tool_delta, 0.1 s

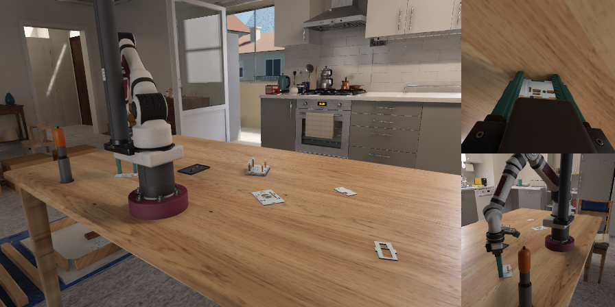R -427 360 1173, 0 100 -5, 100 0 3, 50. Camera 372, -1 25 97, 100 3 0

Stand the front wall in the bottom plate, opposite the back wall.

R497500501500500500497
